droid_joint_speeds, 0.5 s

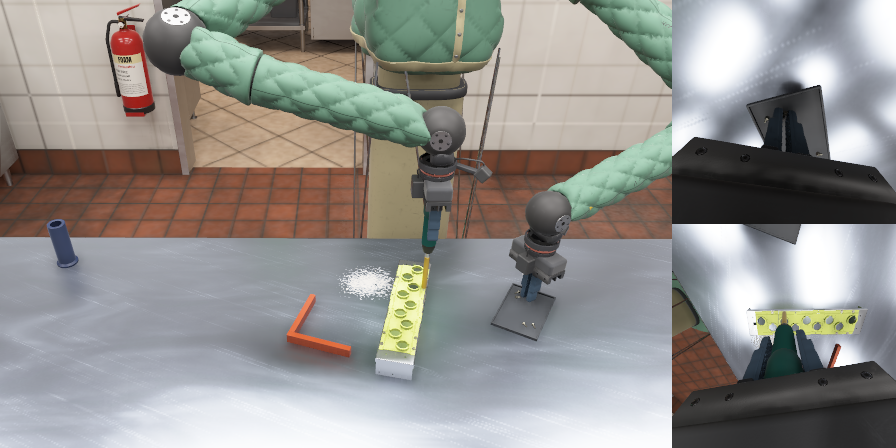R joints 79 35 -103 115 -108 76 -7, 634 -49 201, 1 0 -100, 100 0 1, 34. L joints 47 46 -82 108 54 -77 5, 611 180 15, 0 -1 -100, 86 51 -1, 7. Torso joints 848. Base. Camera 1617 -223 877, -83 -1 -56, -1 100 0

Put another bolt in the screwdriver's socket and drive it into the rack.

[0.00, 0.00, 0.00, 0.00, -0.01, 0.00, 0.00, 1.00, 0.00, 0.00, 0.00, 0.00, 0.00, 0.00, 0.00, 0.93, 0.000, 0.000, 0.000, 0.000]
